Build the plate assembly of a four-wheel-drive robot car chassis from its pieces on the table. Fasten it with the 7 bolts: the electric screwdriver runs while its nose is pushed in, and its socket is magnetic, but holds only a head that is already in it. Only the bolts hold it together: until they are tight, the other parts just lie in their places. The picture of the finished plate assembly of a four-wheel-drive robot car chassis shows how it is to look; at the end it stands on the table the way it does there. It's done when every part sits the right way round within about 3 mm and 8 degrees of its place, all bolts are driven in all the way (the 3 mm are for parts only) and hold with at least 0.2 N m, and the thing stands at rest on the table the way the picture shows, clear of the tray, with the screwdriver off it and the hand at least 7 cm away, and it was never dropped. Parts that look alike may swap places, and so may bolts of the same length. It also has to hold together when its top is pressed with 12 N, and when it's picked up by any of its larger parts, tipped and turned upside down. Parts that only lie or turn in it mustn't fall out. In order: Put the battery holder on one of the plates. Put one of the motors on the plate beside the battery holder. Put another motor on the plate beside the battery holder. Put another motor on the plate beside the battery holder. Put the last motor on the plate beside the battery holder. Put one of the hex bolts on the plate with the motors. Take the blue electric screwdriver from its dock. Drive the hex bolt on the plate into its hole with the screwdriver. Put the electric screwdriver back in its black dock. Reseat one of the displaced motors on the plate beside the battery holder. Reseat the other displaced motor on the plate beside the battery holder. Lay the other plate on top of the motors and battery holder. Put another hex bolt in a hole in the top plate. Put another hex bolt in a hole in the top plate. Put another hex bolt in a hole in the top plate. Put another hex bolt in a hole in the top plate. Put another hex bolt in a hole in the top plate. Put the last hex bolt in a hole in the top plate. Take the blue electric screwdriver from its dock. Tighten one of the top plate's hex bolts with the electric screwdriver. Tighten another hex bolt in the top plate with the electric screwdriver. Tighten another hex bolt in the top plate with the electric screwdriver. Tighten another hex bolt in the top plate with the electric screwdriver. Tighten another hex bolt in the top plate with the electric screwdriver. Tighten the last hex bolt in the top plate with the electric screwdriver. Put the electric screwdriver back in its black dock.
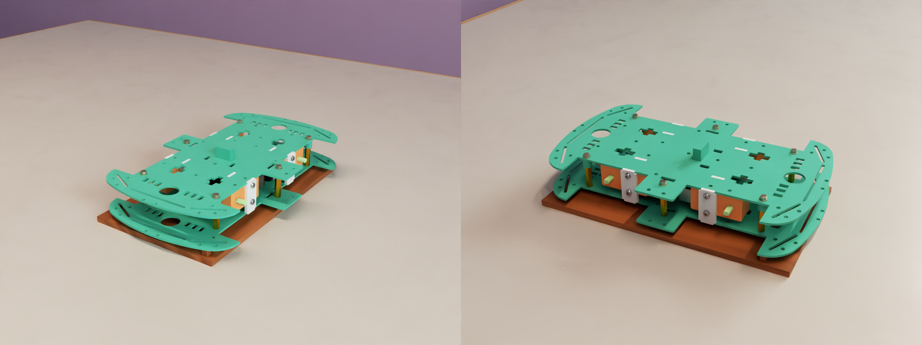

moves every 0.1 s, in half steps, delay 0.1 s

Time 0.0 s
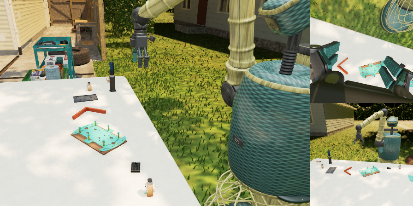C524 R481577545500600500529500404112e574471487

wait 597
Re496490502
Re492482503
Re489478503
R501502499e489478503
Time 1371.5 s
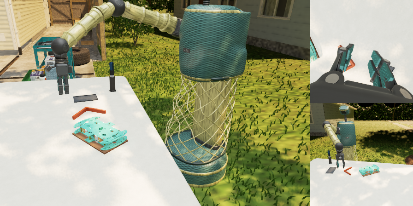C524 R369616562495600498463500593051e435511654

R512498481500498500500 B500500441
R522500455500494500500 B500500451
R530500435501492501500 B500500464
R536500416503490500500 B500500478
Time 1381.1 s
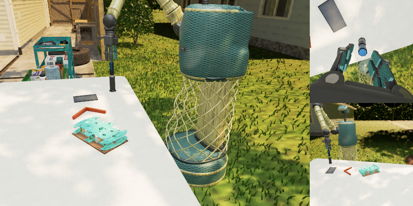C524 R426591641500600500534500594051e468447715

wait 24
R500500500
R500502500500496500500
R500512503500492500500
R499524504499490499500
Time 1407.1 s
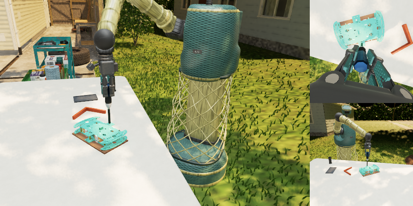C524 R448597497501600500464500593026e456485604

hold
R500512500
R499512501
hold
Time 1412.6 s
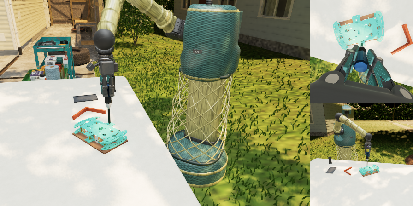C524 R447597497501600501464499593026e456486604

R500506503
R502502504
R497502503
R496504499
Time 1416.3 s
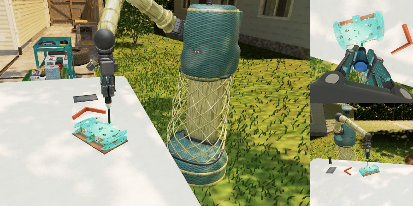C524 R447596497501600501464499593026e456486604

R501492501
R504490501
R506486503
R509486502
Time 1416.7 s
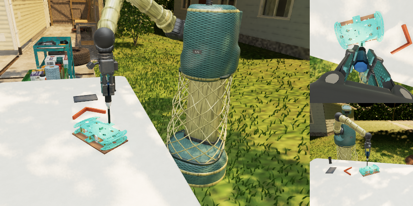C524 R448595497501600500464500593026e456484605

R510488504
R510490504
R509490505
hold
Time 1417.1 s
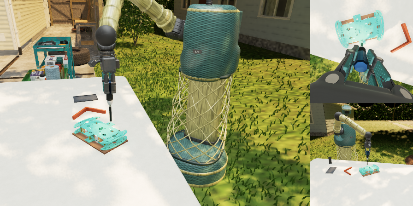C524 R450593498501600500464500593026e456482606

hold
hold
hold
hold
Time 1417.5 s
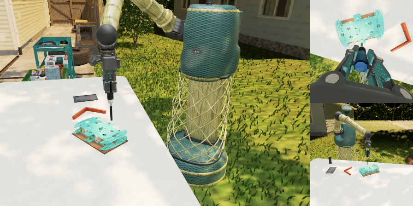C524 R450593498501600500464500593026e456482606

hold
hold
hold
hold
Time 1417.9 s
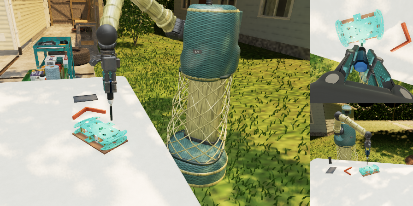C524 R450593498501600500464500593026e456482606

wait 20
R499500499
R494502497
R491508498e503504494
R489510498
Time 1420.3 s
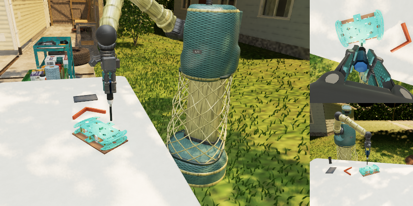C524 R449593498501600500464500593026e456483605

R491506498
R494504497
R499502499
R503502500
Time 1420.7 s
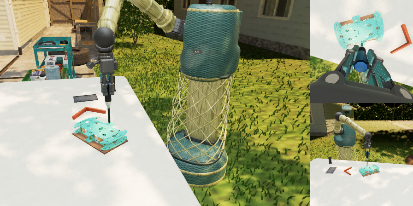C524 R447595497501600500464500593026e456484605

R503500500
R501500499
R499500499
hold
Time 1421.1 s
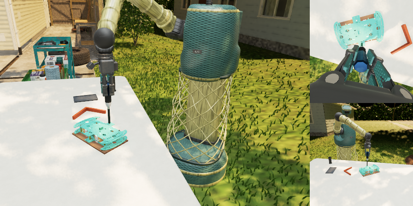C524 R447596497501600500464500593026e456485604

R500502500
R501506501
R500508500
R500510500
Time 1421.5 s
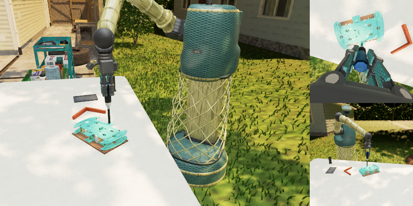C524 R447596497501600500464500593026e456485604

R500510500
R500510500
hold
hold
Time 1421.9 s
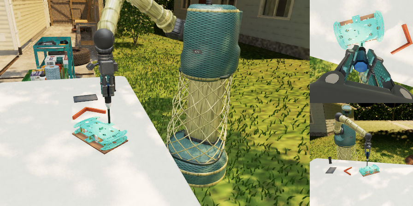C524 R447597497501600501464500593026e456485604

hold
R501508499
hold
hold
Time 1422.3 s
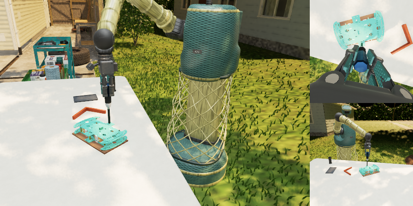C524 R447597497501600501464499593026e456485604

R500510500
hold
hold
hold
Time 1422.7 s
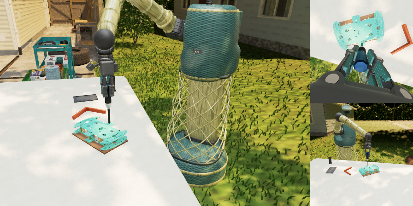C524 R447597497501600501464499593026e456485604

R501510499
hold
R500512500
hold
hold
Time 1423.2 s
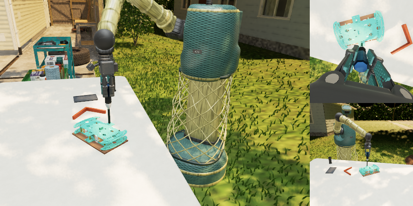C524 R447597497501600501464499593026e456485604

hold
hold
R500514500
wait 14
R501508499
R503502497
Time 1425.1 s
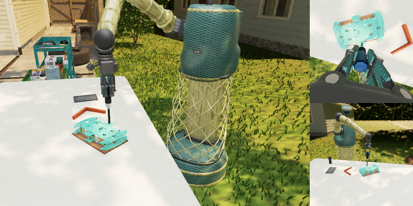C524 R447597497501600501464499593026e456485604

R504502498
R503504503
R500506503
hold
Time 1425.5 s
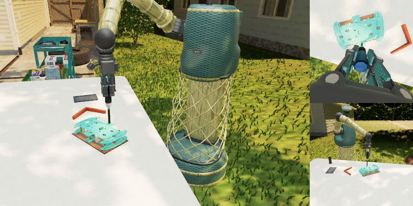C524 R448596497500600501464499593026e456485604

R499508499
R500506497
hold
hold
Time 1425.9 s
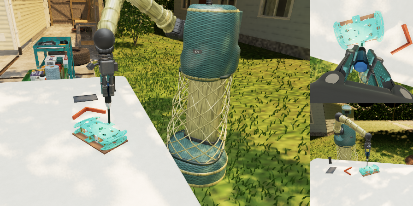C524 R447596497501600501464499593026e456485604

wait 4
R501508499
hold
R501508499
R500508500
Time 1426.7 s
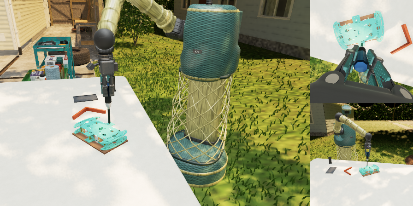C524 R447596497501600501464499593026e456485604

R500510500
hold
R500510500
R500510500
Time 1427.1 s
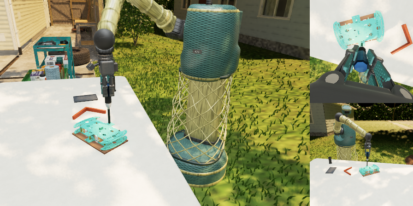C524 R447597497501600501464499593026e456485604

hold
R500510500
R501512499
hold
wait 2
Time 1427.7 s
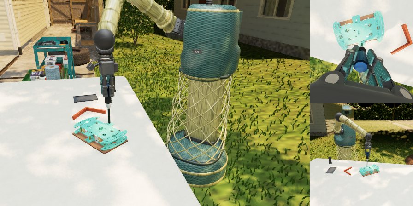C524 R448597497500600501464499593026e456486603

hold
R500512500
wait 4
R500506500
R500500503
R499502501
R497506500
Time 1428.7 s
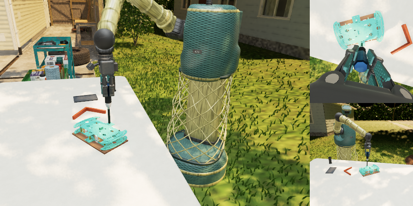C524 R447596497501600500464500593026e456485604

R497506497
R500506494
hold
R503506497
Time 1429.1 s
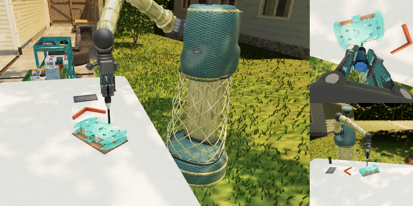C524 R447596497501600501464499593026e456486604

R501506501
R500506503
hold
R497506500
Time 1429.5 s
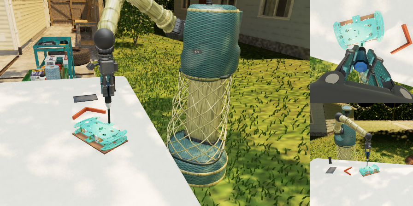C524 R447596497501600501464500593026e456485604

R499508499
R501508499
hold
R501508499
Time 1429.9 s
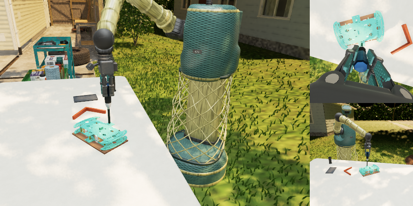C524 R447596497501600501464499593026e456485604

hold
hold
R500508500
R500510500
hold
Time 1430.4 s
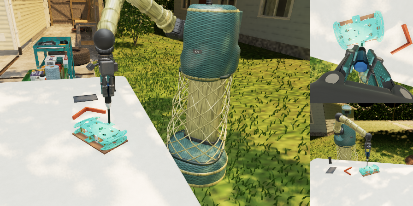C524 R447597497501600501464499593026e456486604

R500510500
hold
R499510501
hold
R500512500
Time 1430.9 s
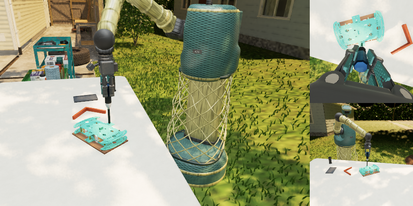C524 R447597497501600501464500593026e456486604

hold
hold
hold
hold
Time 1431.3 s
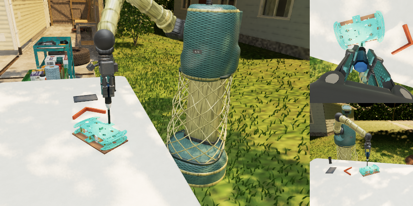C524 R447597497501600500464500593026e456486604

hold
R500510500
hold
hold
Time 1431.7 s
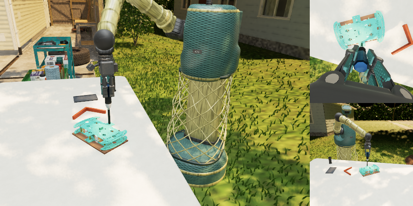C524 R447597497501600500464500593026e456486604

hold
hold
hold
hold
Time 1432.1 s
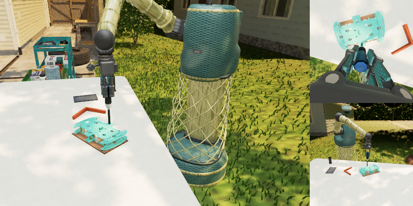C524 R447597497501600500464500593026e456486604

hold
hold
hold
hold
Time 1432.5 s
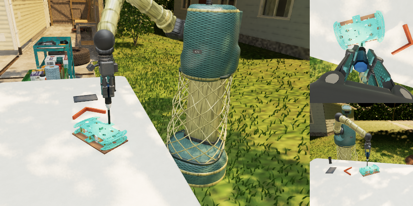C524 R447598497501600500464500593026e456486604

hold
hold
hold
hold
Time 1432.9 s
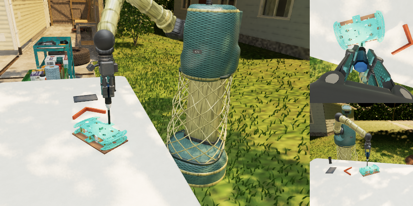C524 R447598497501600500464500593026e456486604

hold
hold
hold
hold
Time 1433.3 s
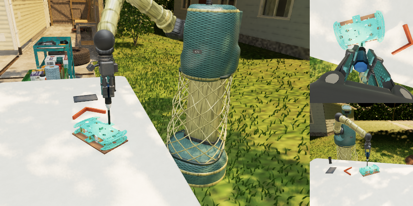C524 R447598497501600500464500593026e456486604

hold
hold
hold
R500508500
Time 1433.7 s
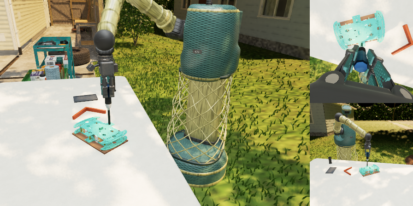C524 R447598497501600500463500593026e455486604

R500510500
R500512500
hold
hold
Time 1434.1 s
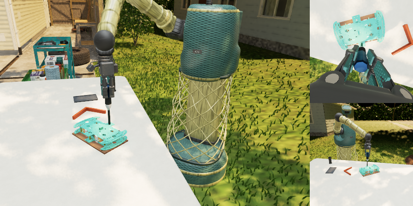C524 R447598497501600500464500593026e456486604

hold
hold
hold
hold
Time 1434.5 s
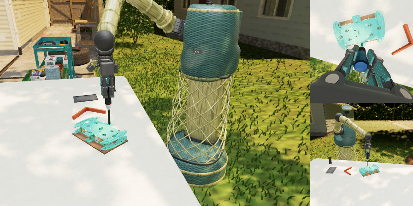C524 R447598497501600500464500593026e456486604

hold
hold
hold
R503508500501500501500
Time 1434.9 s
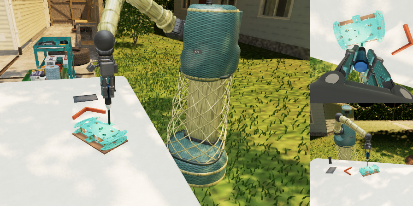C524 R447598497501600500464500593026e456486604

R506502497503500503500
R511496491507500507500
R520500481513500515500
R531504472519500523500
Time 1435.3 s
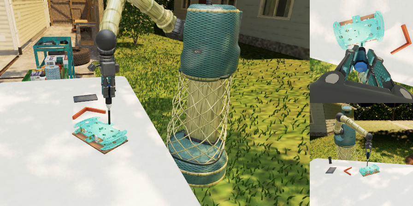C524 R450597495495600506464493593026e461486599

R537506466521500525500
R537510466521500525500
R534512469518500525500
R530512473515498522500e577534443
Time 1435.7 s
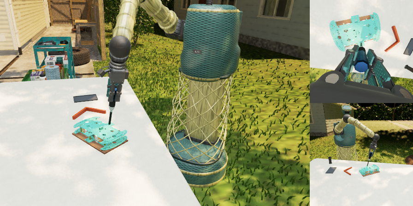C524 R457599488477595523468470590026e480492583

R527512476514498518500
R522512482511498515500
R514508488505500510500
R507502495
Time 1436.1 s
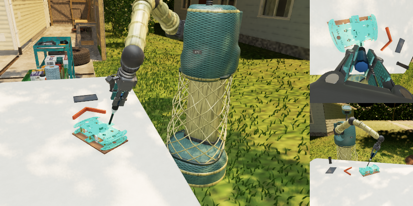C524 R461601484467589532472458586026e491500574

hold
R501494499
R500490500
R499488501
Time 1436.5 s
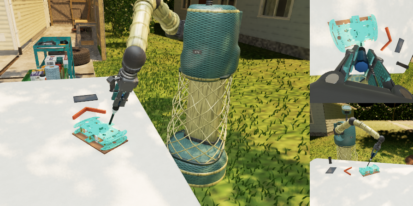C524 R462601484467589531471459587026e491499575

R497492503
hold
hold
hold
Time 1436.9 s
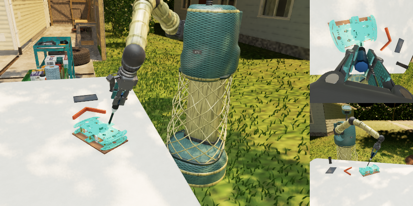C524 R461600484467589531471459587026e490498575

hold
hold
hold
hold
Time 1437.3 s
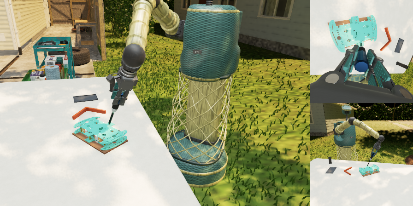C524 R461600484467589531471459587026e490498575

hold
hold
hold
hold
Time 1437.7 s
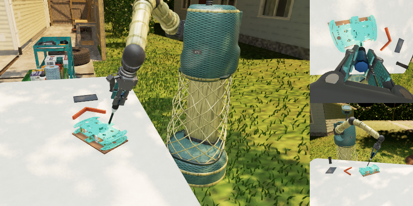C524 R461600484467589531471459587026e490498575

hold
hold
hold
hold
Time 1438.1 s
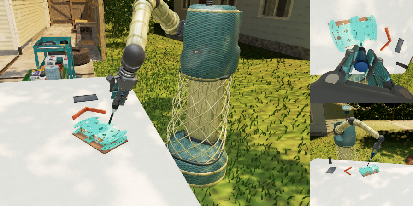C524 R461600484467589531471459587026e490498575

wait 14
R503494500499500499500
R503488500497500497500
R503480500494500492500
R504476498488500486500
